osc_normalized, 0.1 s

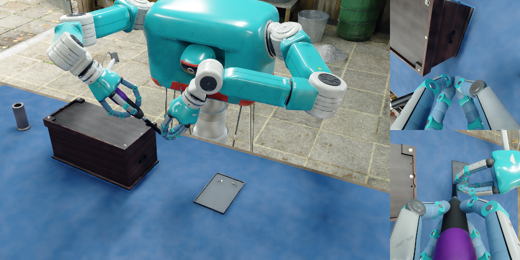R 524 1 277, -35 54 -77, 71 69 16, 22, tips 0 -18 122, 18 0 122, 0 18 122, -18 0 122. L 476 76 190, 15 -50 -85, -85 38 -37, 0, tips 0 5 124, 6 0 124, 0 -5 124, -7 0 124. Base. Camera 1286 546 837, -75 -36 -56, -43 90 0

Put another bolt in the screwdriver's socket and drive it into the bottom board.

[0.000, 0.000, 0.000, 0.000, 0.000, 0.000, 0.88, 0.000, 0.000, 0.000, 0.000, 0.006, 0.000, 0.000, 0.000, 0.000, 0.000, 0.000, 0.000, 0.000, 0.001, 0.004, 0.000, 0.000, 0.000, 1.00, 0.000, 0.075, 0.028, 0.084, 0.000, 0.041, 0.000, -0.084, 0.041, -0.088, 0.000, 0.038, 0.000, 0.000, 0.000]
